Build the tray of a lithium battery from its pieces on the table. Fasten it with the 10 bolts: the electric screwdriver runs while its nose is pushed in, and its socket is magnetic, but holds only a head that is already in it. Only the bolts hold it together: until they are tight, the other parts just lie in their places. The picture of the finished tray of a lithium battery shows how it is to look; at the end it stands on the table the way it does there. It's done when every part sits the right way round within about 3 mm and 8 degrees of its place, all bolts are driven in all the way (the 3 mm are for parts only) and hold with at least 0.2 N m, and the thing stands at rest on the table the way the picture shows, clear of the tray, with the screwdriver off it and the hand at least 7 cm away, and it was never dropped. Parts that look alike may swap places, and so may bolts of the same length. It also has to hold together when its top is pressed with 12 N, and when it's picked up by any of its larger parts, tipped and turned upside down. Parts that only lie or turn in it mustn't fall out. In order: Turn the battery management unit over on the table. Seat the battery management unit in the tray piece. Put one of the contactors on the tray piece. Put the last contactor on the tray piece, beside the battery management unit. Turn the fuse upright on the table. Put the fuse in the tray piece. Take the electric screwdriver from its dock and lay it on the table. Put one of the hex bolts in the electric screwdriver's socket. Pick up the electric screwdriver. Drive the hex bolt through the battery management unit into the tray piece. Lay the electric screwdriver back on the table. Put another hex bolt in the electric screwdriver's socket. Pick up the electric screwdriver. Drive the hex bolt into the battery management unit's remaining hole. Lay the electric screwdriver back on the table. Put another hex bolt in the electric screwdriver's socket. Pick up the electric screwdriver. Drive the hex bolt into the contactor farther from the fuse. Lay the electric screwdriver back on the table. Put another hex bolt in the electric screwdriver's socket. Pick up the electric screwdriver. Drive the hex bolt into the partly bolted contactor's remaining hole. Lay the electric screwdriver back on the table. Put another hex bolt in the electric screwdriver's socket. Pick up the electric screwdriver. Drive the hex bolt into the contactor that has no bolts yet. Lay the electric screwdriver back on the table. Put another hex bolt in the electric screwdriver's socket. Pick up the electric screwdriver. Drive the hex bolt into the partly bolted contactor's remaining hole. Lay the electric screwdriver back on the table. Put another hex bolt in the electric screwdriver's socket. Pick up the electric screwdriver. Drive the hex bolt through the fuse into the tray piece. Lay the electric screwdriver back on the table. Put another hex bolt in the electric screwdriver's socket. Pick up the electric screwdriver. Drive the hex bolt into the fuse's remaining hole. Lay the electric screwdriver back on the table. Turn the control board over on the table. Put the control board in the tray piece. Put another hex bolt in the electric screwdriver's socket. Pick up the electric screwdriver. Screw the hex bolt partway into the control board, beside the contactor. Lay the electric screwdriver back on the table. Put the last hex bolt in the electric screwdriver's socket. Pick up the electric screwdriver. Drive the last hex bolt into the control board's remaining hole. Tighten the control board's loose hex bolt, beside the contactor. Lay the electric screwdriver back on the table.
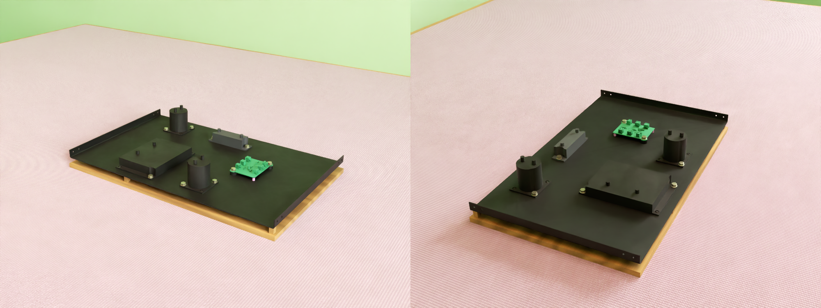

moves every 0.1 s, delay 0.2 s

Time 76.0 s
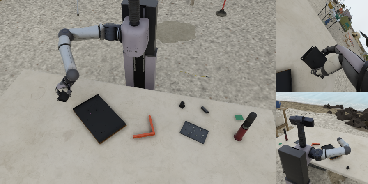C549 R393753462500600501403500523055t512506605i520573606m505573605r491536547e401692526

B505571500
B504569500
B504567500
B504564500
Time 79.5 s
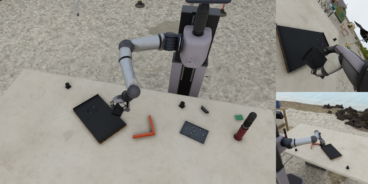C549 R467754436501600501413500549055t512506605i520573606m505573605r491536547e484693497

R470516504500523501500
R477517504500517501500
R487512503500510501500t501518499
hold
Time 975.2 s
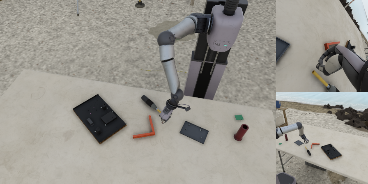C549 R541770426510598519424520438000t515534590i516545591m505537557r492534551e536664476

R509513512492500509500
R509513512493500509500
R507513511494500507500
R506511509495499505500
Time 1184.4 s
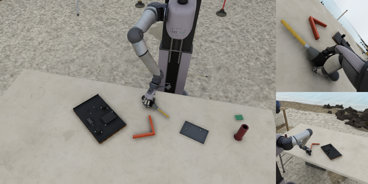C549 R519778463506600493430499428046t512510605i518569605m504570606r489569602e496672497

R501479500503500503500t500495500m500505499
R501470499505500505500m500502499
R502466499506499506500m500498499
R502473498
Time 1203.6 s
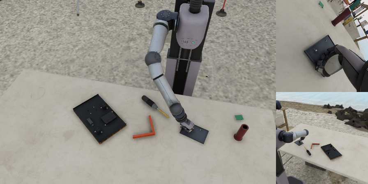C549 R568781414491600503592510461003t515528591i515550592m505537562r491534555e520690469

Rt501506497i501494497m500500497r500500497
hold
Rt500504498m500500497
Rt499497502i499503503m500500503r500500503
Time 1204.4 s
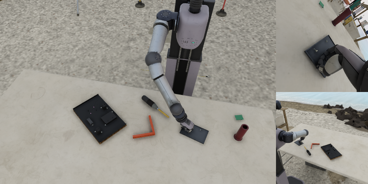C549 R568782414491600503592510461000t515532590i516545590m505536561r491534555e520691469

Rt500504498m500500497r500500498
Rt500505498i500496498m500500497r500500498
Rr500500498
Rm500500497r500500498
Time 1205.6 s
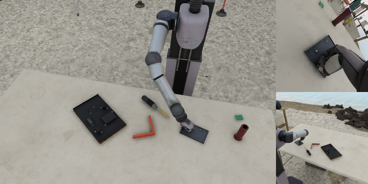C549 R568781414491600503592510461000t515533590i516544590m506538553r491536547e520691469

R500496500m500500501r500500501
R500494500
R499491501i500499499m500500502r500499502
R499488500i500498499m500500502
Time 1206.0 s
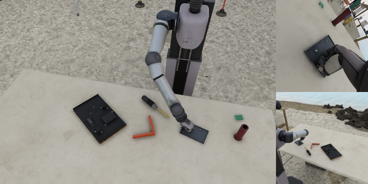C549 R568781414491600503592510461000t515533590i516544591m506538553r491536547e520690469

R500483500r500499502
R501481500t500502500m500499502
R501479500
R501479500r500500501
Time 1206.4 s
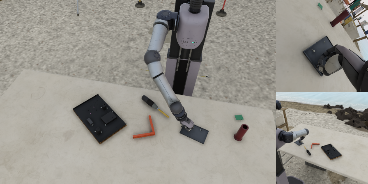C549 R568777414491600503592510461000t515533590i516544591m506537555r491535549e518686469

R501481501m500500501
R500484501t500501499
R500489502
R500492502
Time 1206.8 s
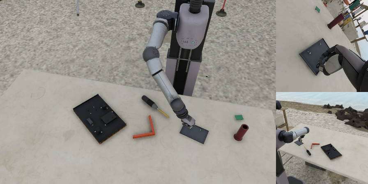C549 R568770414491600503592510461000t515534590i516544591m506536557r491535550e516680469

hold
hold
hold
hold
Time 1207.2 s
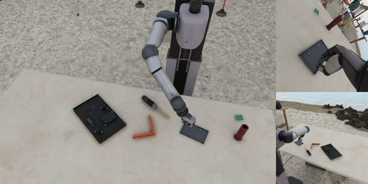C549 R568768414491600503592510461000t515533590i516544591m506537557r491535550e515679469

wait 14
Rt500501500
hold
hold
hold
hold
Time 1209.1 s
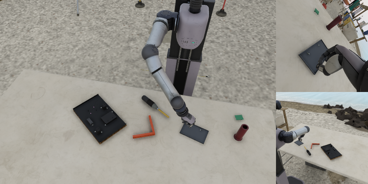C549 R568768414491600503592510461000t515533590i516544591m506537557r491535550e515679469

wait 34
R501500501500499500500
R501500501500498500500
R500500501500496500500
R500500501500493500500
R499500501500490500500
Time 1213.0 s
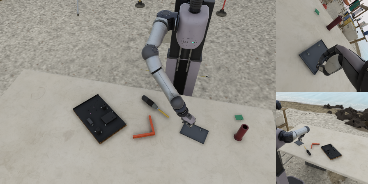C549 R568768415491600503592510462000t515533590i516544591m506537557r491535550e515679469

R498500501500487501500
R497499502500484501500
R496500502500481501500
R496500503500479501500
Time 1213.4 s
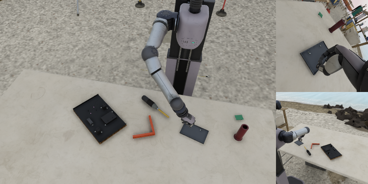C549 R567768414490599502596510474000t515533590i516544591m506537557r491535550e515682469

R496500503499478501500
R497500503499477501500
R497499502499476501500
R497499503500476501500
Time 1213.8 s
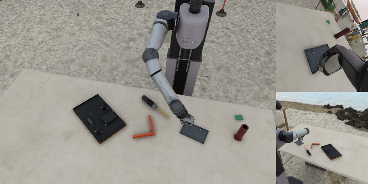C549 R566768415489599499599511499000t515533590i516544591m506537557r491535550e517686469

R496499503500476501500
R496499503500477501500
R496500503499477501500
R496500503499476501500
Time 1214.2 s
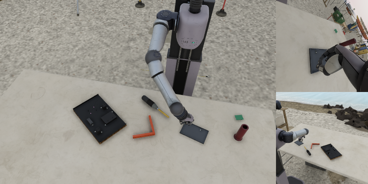C549 R565768415489599495596512527000t515533590i516544591m506537557r491535550e522688468

R496500504499476501500
R495499505499476501500
R495499507499477500500
R495499507500477501500
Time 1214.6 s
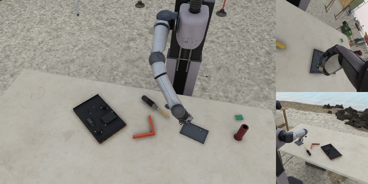C549 R564768416491599491584513553000t515533590i516544591m506537557r491535550e527690468

R495499507500476501500
R495499507499476501500
R495499507499476500500
R494499506499477500500
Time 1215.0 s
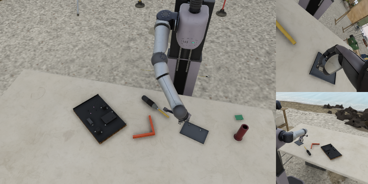C549 R562768418493599488566513574000t515533590i516544591m506537557r491535550e529690467

R495499505499477500500
R495499504499476501500
R496499504499476501500
R495499503499476500500
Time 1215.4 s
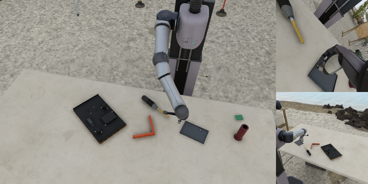C549 R560768420497599485542515589000t515533590i516544591m506537557r491535550e531689467

R495499502499476500500
R495499500499476500500
R495500499499477500500
R496500498499477500500
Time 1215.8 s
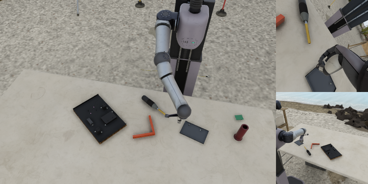C549 R559768421502599484515516598000t515533590i516544591m506537557r491535550e532689466

R495500498499477500500
R496499498499476500500
R496499498499476500500
R496499499499476500500
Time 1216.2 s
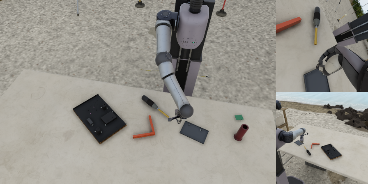C549 R557768421507598484487517598000t515533590i516544591m506537557r491535550e534688466

R496500500500476499500
R496500501500477499500
R495499501499477499500
R495499502499477499500
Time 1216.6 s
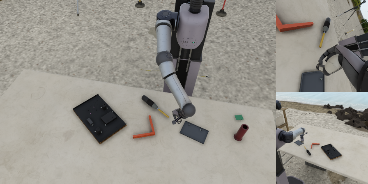C549 R556768421512598486460518590000t515533590i516544591m506537557r491535550e534687466

R495500502499476500500
R495500502500476500500t500502499
R496500502500476499500
R496499503500476499500
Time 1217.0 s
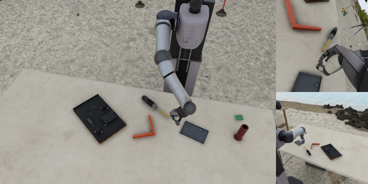C549 R554768421517598489437519575000t515533590i516544591m506537557r491535550e531684466

R495499502500476499500
R495498502500477499500
R496499502500477499500
R496499502500477499500
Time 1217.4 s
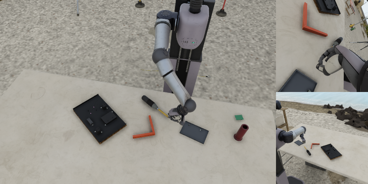C549 R553768422520598495418520554000t515533590i516544591m506537557r491535550e528681466

R496500502500476499500e493489500
R496500502500476499500
R496500502500476499500
R496499502500476499500
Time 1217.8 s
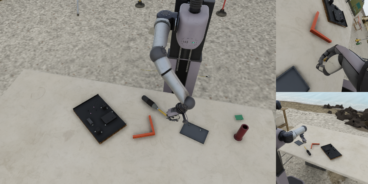C549 R551768423522597501407521529000t515533590i516544591m506537557r491535550e525678466

R496499501500477499500
R496499502500477499500
R495499502500477499500
R495499502500476499500
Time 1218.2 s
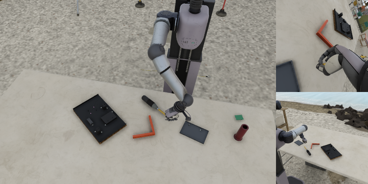C549 R549768424523597507403522504000t515533590i516544591m506537557r491535550e523676466

R495500502501476499500
R495499501501476500500
R496499501500477500500
R496499501500478500500
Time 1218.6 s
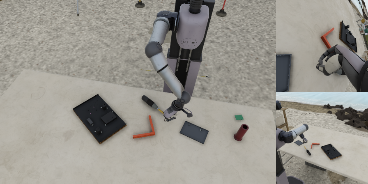C549 R546768425521597514407524474000t515533590i516544591m506537557r491535550e519672467

R497500502500479499500
R497500502501481499500
R498500502501483500500
R499499501500487500500
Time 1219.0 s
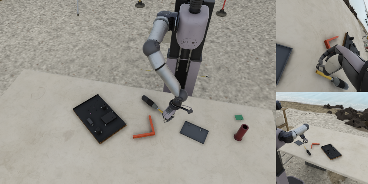C549 R544768425517597520417524450000t515533590i516544591m506537557r491535550e516670468

R500498501500489500500
R500498501500493500500
R500498501500495500500
hold
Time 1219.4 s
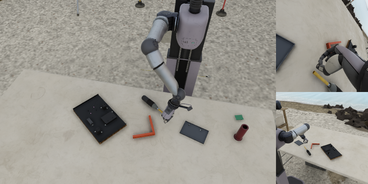C549 R543768426514596523426525438000t515533590i516544591m506537557r491535550e514669469

hold
hold
hold
hold
hold
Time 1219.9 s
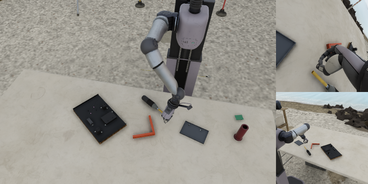C549 R543768426513596523428525435000t515533590i516544591m506537557r491535550e514669469

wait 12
R501500501
R502501502499500501500
R503503504497500503500
R505506507496500505500
R507508509494500507500
R508510511492500508500
R508511512491500509500
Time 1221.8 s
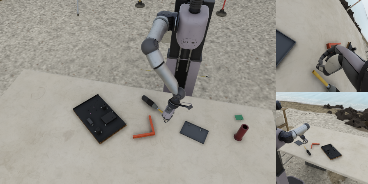C549 R544770427509598520427520435000t515533590i516544591m506537557r491535550e517669468

R508512513491500509500
R507513512493500508500
R505512511494500507500
R502509508
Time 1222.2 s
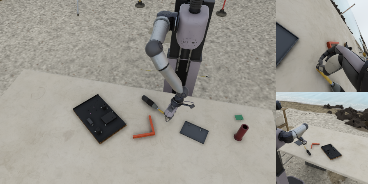C549 R546774431499599510426506433000t515533590i516544591m506537557r491535550e522672466

R501507506
R500504503499500501500
R500503502
hold
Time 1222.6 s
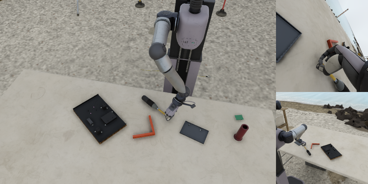C549 R547777433494600506426500433000t515533590i516544591m506537557r491535550e525675466

hold
hold
hold
hold
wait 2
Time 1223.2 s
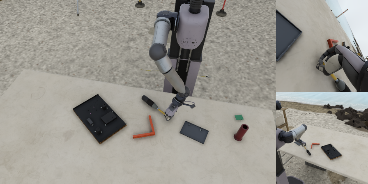C549 R547778434494600506426499433000t515533590i516544591m506537557r491535550e525675466

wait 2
R501500501
R500500502
hold
R499499502
R499499502
R499499502
hold
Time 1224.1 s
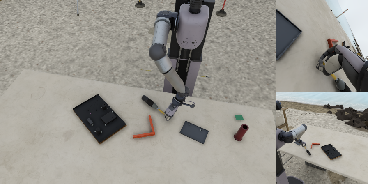C549 R546778434494600506426499433000t515533590i516544591m506537557r491535550e525675466

R499499502
R499500502
R499501502
hold
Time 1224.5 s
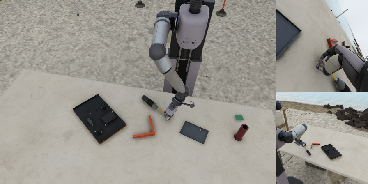C549 R546778434494600506426499433000t515533590i516544591m506537557r491535550e524675466

R500501501
R500501501
R500502501
hold
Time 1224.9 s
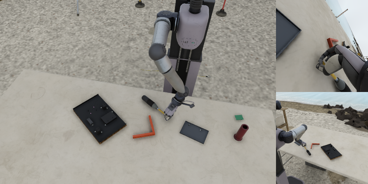C549 R546779435494600506426499433000t515533590i516544591m506537557r491535550e524675466

hold
R500500502498500499500
R500499502495500495500
R500499502492500492500
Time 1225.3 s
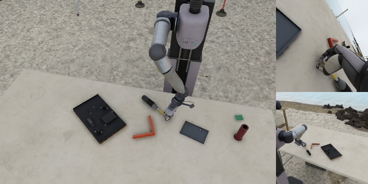C549 R546779435494600505426499433000t515533590i516544591m506537557r491535550e524676466

R499498502489500490500
R499498502491500489500
R499498502497500489500
R500499502504501489500
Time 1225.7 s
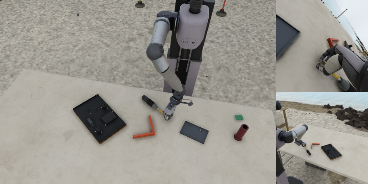C549 R546779435504600495426500433000t515533590i516544591m506537557r491535550e520675467

R500500502509501488500
R500500501511500487500
R500500501511500488500
R500499501508500491500
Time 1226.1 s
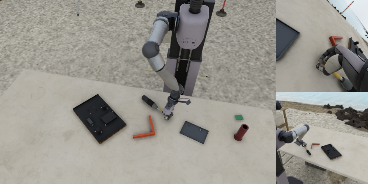C549 R546779435518598502426515434000t515533590i516544591m506537557r491535550e515673469

R501499501501500498500
R500499500495500505500
R500499500489500512500
R499500500486500515500
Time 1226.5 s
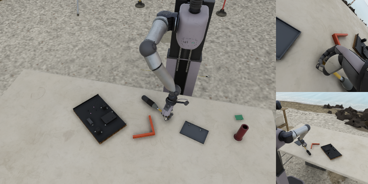C549 R546779435522597506427521435000t515533590i516544591m506537557r491535550e513672469

R499500499484500516500
R499500498484500516500
R499499498485500516500
R500499499487500514500
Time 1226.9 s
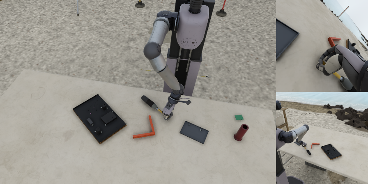C549 R545779434504599489426496433000t515533590i516544591m506537557r491535550e520676467

R500498500488500512500
R500499501491500507500
R500499501494499498500e495504502
R500499502498498489500
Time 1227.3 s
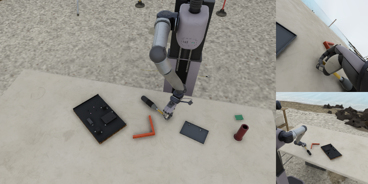C549 R544779434490596475428476435000t515533590i516544591m506537557r491535550e526680466

R500499502500498482500
R501499502503498481500
R501499502506499483500
R501498502507499488500
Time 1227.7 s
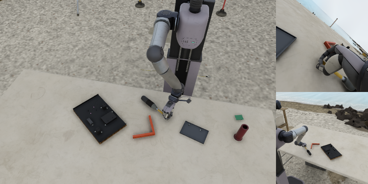C549 R545779434506596474426487434000t515533590i516544591m506537557r491535550e519678467

R501498502505500493500
R501499501
R502499499
R503500497
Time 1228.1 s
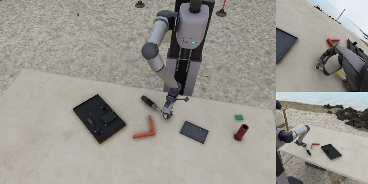C549 R545779435517597480425499433000t515533590i516544591m506537557r491535550e515675469

R504500496
R505500496
R505500497
R505499497
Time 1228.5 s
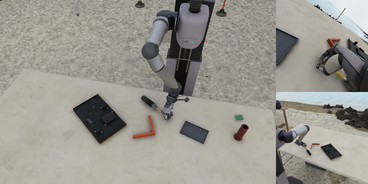C549 R546779433517597480425499434000t514533590i516544591m506537557r491535550e516676468

hold
hold
hold
hold
